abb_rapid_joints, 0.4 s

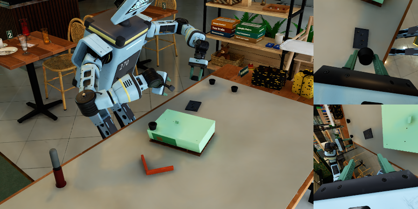R joints 78 61 -50 117 -65 65 45, 431 -163 275, 0 79 -61, 0 -61 -79, 66. L joints 97 65 -86 112 -77 62 -50, 442 235 150, 0 -50 -86, -100 0 1, 45. Torso joints 439. Base. Camera 1085 -1531 1060, -40 76 -51, 90 44 -4
T_ROB_R: MoveAbsJ [78.3,61.1,-49.8,117.1,-65.4,65.5,45.4], vmax, fine, tool0;
T_ROB_R: g_MoveTo 66.4;
T_ROB_L: MoveAbsJ [97.2,65.3,-85.7,112.0,-76.9,62.1,-49.7], vmax, fine, tool0;
T_ROB_L: g_MoveTo 44.5;
Set_torso [439.2];
Set_base [0.0,0.0,0.0];

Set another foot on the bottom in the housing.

T_ROB_R: MoveAbsJ [65.5,52.4,-43.6,113.5,-50.2,49.4,29.3], vmax, fine, tool0;
T_ROB_L: MoveAbsJ [93.9,61.5,-79.8,113.5,-61.8,50.3,-53.9], vmax, fine, tool0;
T_ROB_L: g_MoveTo 34.5;
Set_base [0.1,-0.1,0.0];
